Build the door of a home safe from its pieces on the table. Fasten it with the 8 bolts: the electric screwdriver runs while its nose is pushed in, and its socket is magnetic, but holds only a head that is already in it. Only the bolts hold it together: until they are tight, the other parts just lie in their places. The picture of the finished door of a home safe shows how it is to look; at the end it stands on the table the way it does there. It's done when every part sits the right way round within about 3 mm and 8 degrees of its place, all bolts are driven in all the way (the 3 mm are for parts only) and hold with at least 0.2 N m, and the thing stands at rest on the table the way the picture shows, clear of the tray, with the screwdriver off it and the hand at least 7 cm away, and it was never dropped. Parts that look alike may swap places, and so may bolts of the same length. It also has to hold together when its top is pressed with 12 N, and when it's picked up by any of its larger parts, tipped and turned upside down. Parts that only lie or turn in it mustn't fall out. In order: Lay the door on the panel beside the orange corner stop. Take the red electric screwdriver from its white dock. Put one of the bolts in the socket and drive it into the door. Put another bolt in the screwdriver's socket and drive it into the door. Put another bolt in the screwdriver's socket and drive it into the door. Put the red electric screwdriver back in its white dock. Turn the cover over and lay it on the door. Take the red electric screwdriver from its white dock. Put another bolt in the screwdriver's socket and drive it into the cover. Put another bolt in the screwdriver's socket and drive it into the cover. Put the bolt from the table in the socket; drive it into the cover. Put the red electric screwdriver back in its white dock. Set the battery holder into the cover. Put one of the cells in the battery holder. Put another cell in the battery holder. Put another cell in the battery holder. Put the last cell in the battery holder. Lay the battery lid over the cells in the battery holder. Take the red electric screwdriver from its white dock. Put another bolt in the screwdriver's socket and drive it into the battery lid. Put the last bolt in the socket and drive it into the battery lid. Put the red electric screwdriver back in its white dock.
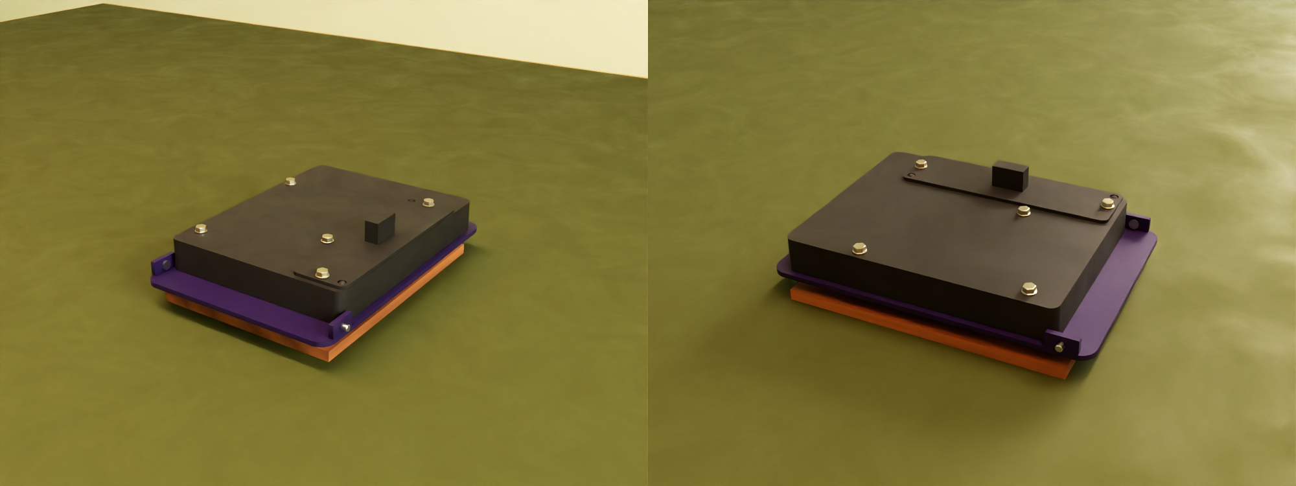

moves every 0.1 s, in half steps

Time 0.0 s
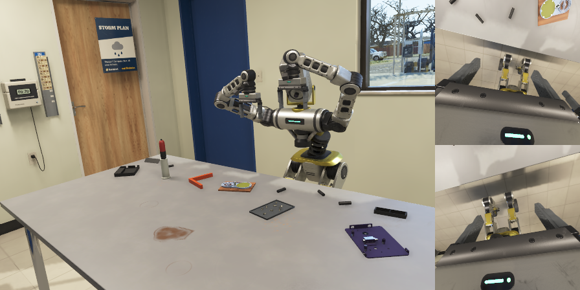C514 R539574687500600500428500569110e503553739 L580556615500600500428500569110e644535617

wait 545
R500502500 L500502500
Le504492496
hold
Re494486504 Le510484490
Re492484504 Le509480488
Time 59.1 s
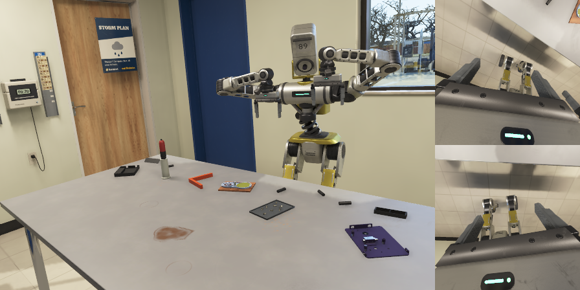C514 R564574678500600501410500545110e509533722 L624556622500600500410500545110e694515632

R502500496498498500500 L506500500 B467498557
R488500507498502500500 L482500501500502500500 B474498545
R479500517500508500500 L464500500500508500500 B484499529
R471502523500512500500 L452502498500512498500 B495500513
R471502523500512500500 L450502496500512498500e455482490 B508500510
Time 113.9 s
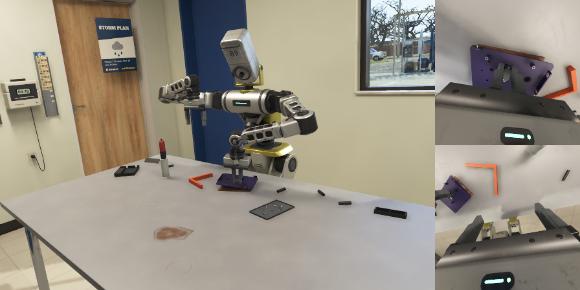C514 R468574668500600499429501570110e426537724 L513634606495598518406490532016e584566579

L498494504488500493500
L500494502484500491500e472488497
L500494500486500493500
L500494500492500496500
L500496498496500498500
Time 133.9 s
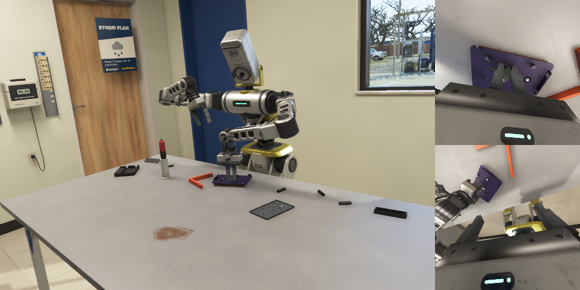C514 R480573663533594490454525585110e425541727 L507636621503600505406501534016e565568580

R547466470497542446500
R544458466503546440500
R540446460505550436500e497518524
R530434455509554430500
R514424451510556423500
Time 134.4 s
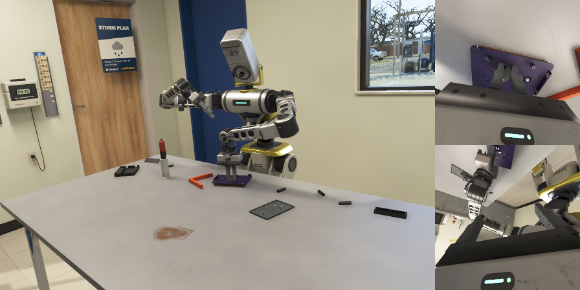C514 R491560653569565469513531594110e424547733 L507636621502600505406501534016e565568580

R495416446514558417500
R473408443518560411500
R449406440522560405500
R421408442523558401500
R393414445523558395500
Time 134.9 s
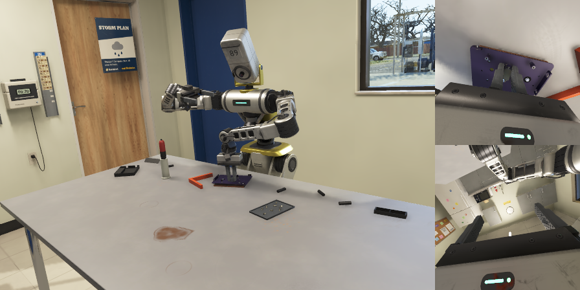C514 R481536638574511434566478571110e425553741 L507636621502600505406501534016e565568580

R368426452523558391500
R348440461521556387500
R343456473517552387500
R353472481513546391500
R377484484511540399500
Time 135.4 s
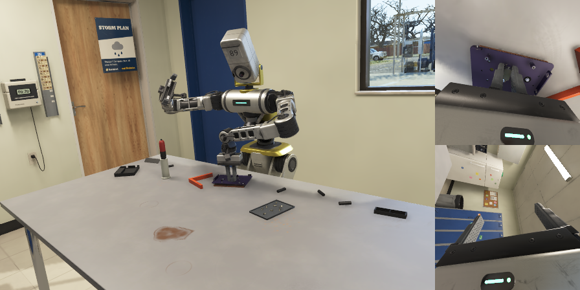C514 R443522629523474406530410533110e427557749 L507636621502600505406501534016e565568580

R407498484512536407500
R435514483514532413500e495488486
R457534482518528419500
R471554483524526425500
R484570491531526432500
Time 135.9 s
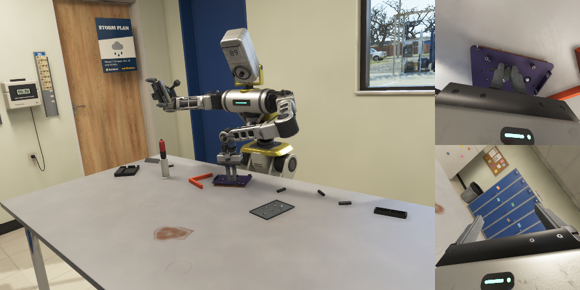C514 R426528624478490403462409518110e426553746 L507636621502600505406501534016e565568580

R494584494539528440500e495470470
R504590494548524452500 Le500502500
R513584487555516467500e495464444
R523576479559504481500
R535554472560492493500
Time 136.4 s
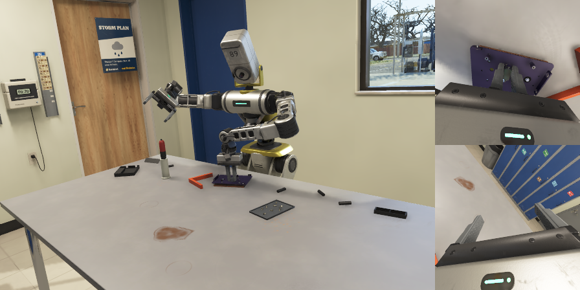C514 R428549621467542416432428491110e424545733 L507636621502600505406501534016e565568580

R547550474560482497500
R549544484556478495500
R544544504556484489500
R527546531553500479500
R505548554549518472500
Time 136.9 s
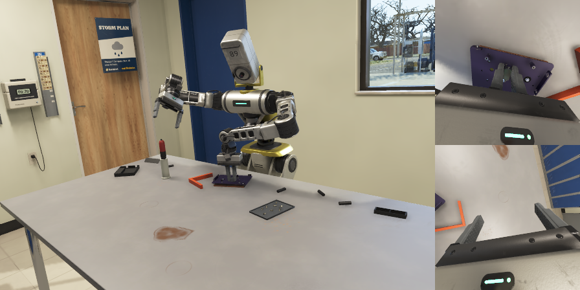C514 R439562620481582445430450449110e427537716 L507636621502600505406501534016e565568580

R487548569543534468500e498510494
R478544575537542470500
R476538577533544474500e495518512
R479530573531542479500
R483524565527538483500e495516514
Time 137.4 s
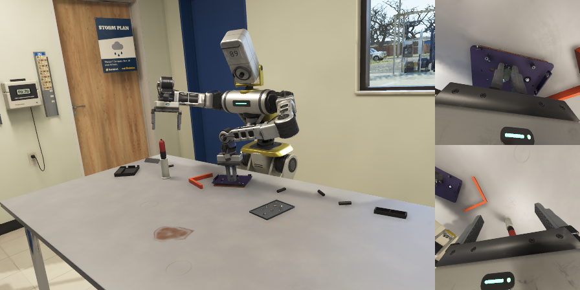C514 R434573639492598481407486467110e426540717 L507636621502600505406501534016e565568580

R485518557523532485500
R488516549520526489500
R492510538516520491500e498512508
R495506528512514495500
R497504518508510496500
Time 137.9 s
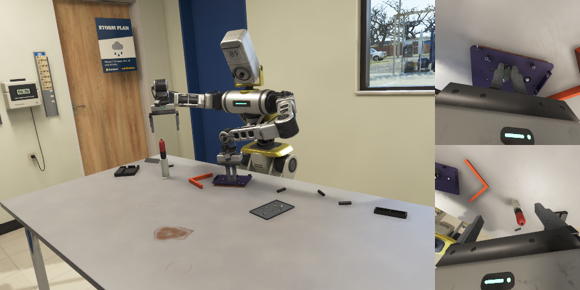C514 R431576651499600499401499488110e425543720 L507636621502600505406501534016e565568580

hold
hold
hold
hold
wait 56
R496502506500504500500 L500504500500500500515
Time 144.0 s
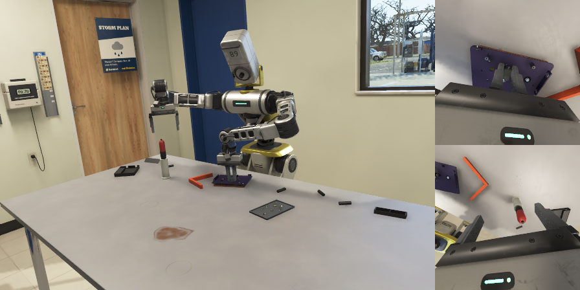C514 R431576652500600500400500490110e425543721 L507636621502600505406501534016e565568580

R493504514500508500500 L500504500500500500514
R485510527500516500471e498490532
R476514541500524500500e498482550
R468520552500530500460 L500500500
R467528556500532500467
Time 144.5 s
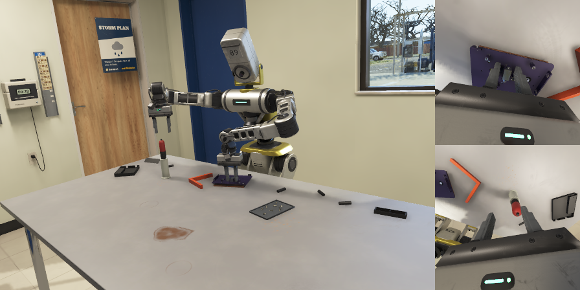C514 R425580662500600500401500510048e424541730 L507636621502600505406501534030e565568580

R470538549500530500500 L500496500
R478544537500522500500 L498488500
R487552523500512500500 L500478496
R494558510500506500500 L502468492
R498562504 L507464478500500500503
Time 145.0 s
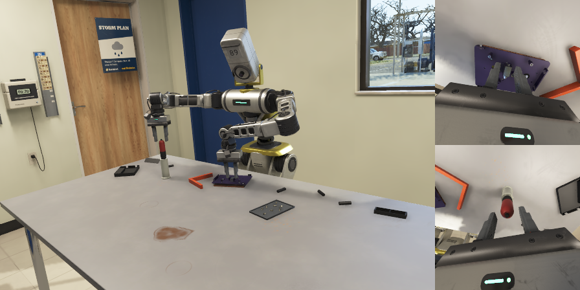C514 R421593669500600500403500525048e425547740 L507631620502600505406500534030e566566580

R500562500 L512466457
R500556498 L519474433498502500496
R500548498e500510500 L526488413
R502536498 L529498401498502500500
R502526500 L531504394498504502500
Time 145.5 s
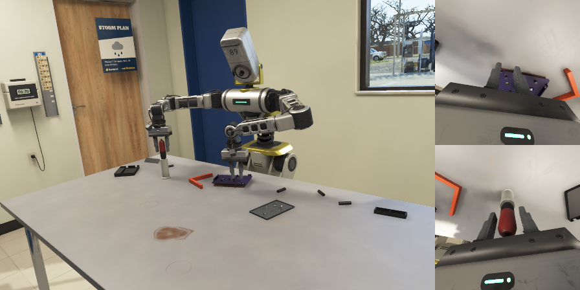C514 R421606669500600500403500525048e425552741 L514627599502600504406500535027e579560578

R500516500 L531504392498504502496
L531504392
R500500500 L531504392496502500500
L531504392496504500500
L531504392498504500496
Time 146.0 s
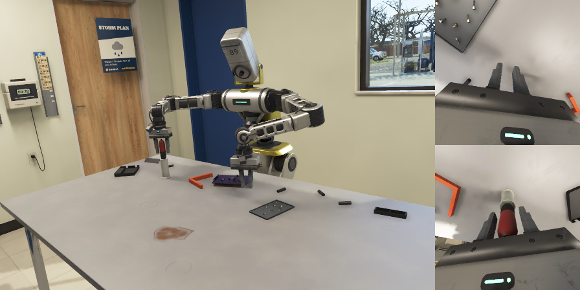C514 R421607669500600500403500525048e425552741 L522628570501600502408500538019e591559579

L533504392498504502500
L533506396
L529508403496502500500
L522514419496502500497
L515522441498502500507
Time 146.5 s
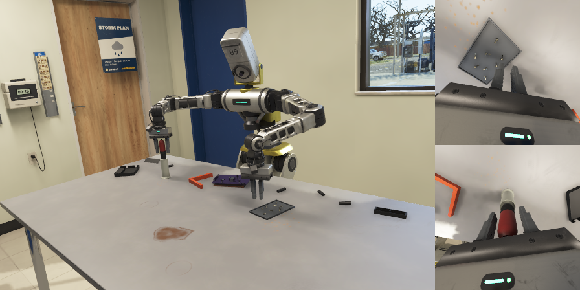C514 R421607669500600500403500525048e425552741 L530630546500600501408500540016e592560579

L510528463498502500500
L505532482
L500528496e494504498
Re500498500 L500522500
L498510500
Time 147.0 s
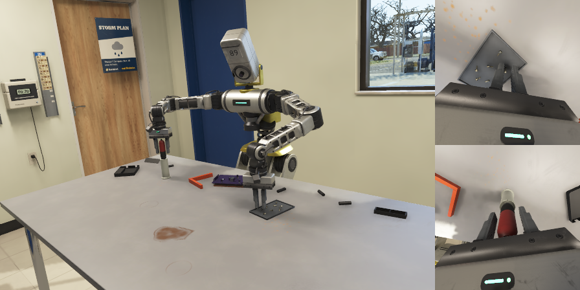C514 R421607669500600500403500525048e425553741 L531637542500600500409500541016e590562579

hold
hold
L500500500
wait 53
L500500500500500500494
L502502500500496500500
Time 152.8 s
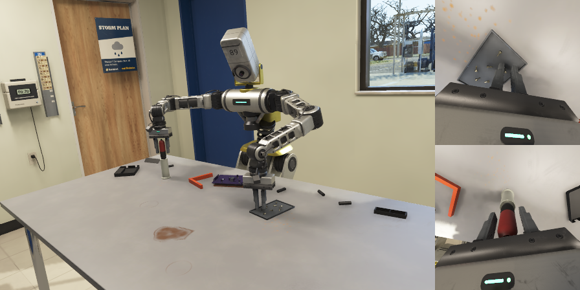C514 R421607669500600500403500525048e425552741 L531638542500600500409500541010e590562579

R500500500500500500460 L504506500500490500500
R500500500500500500460 L504508500500488500500
R500500500500500500460 L502508500
R500500500500500500490 L502508500
R500500500500500500490 L500510500
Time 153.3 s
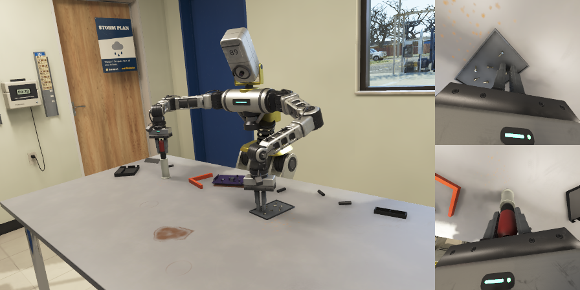C514 R421607669500600500403500525030e425552741 L532639542500600500406500535010e590562579

R500500500500500500490 L500508500
L500506500
L500504500
hold
hold
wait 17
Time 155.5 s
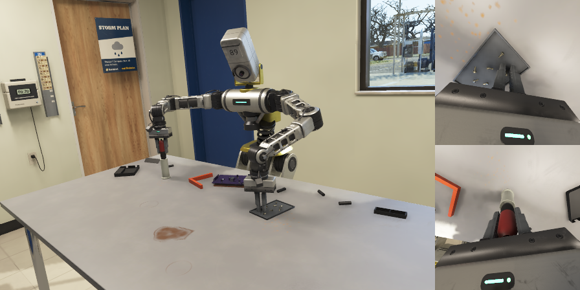C514 R421607669500600500403500525030e425552741 L532640542500600500406500535010e589563579

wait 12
L500502500500500500490
R500496500
R500490500
R500474500
R500454500
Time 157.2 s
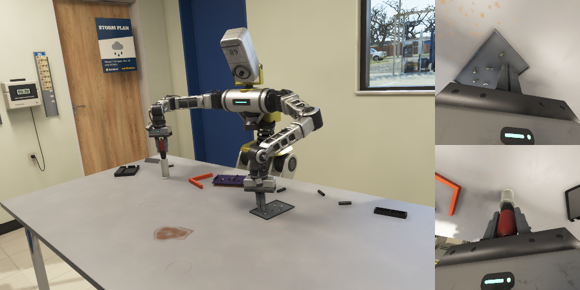C514 R421605669500600500403500525030e425551741 L532640542500600500406500535002e589563579

R500432498
R500418498
R500406498
R502402500
R508408492500498498500e501462482 L500498500
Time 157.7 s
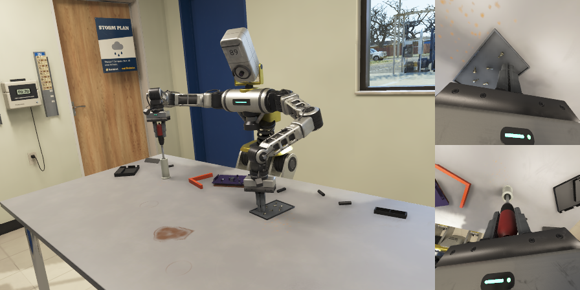C514 R421583669500600500403500525030e425545739 L532640542500600500406500535002e589563579

R515420481498494498500 L500494498
R528440461492486494500 L500488498
R543462444488480491500 L500482500
R559482425485476489500 L500482502
R568494413483472487500 L500486500
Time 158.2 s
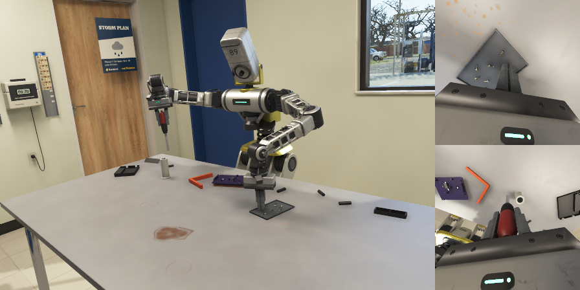C514 R430570657507599493401508511030e425539729 L532637542500600500406500535002e590562579

R572500407481470485500e503502438 L500492498
R572500407479470485500 L500496500
R572500409479470487500
R572502409477470487500
R572502407475470489500e515512435
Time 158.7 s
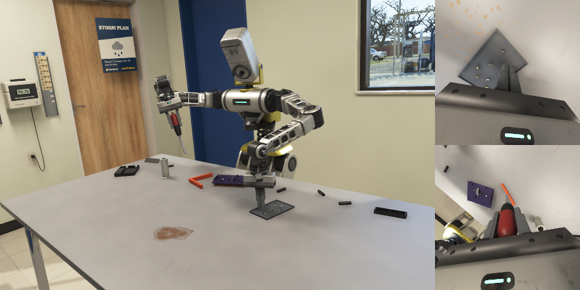C514 R448570635522596481403519484030e427542711 L532636542500600500406500535002e591561579

R572500407475470489500
R564500415478474491500
R555500427480478493500
R540500448484484495500
R526500467488490495500 L500500500
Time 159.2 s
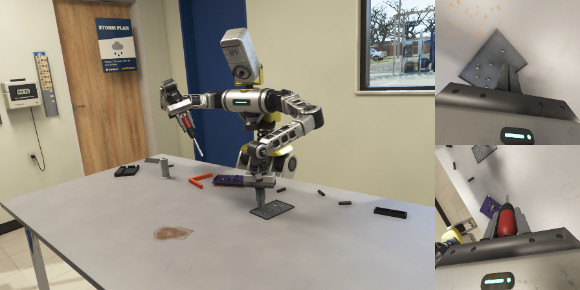C514 R466570612537588470413521456030e432545696 L532636542500600500406500535002e591562579

R513500483494494496500
R504500494
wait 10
R500498500
hold
hold
